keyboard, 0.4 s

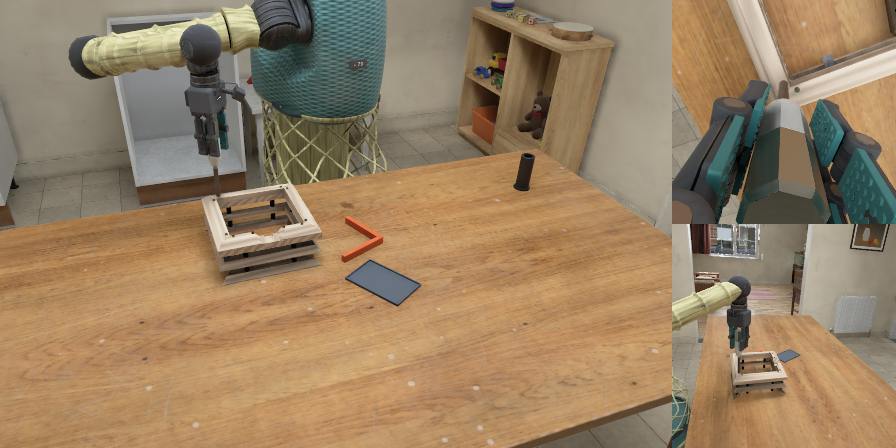R -280 564 1220, 1 100 0, -30 1 -95, 31. Base. Camera 816, 1 54 84, 100 -1 0

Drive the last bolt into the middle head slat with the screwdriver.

> x31
